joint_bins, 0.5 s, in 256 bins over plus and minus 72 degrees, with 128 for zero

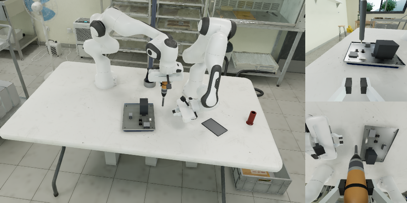R joints 16 29 43 87 -14 79 -135, 462 144 318, -16 -6 -99, 26 -97 1, 35. L joints -23 22 17 150 95 70 9, 453 221 104, 26 -94 -22, -96 -27 0, 15. Camera 1648 196 1075, -80 -8 -60, -13 99 4

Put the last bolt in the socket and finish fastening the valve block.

102 94 133 168 147 116 103 0 121 114 122 134 114 135 137 172
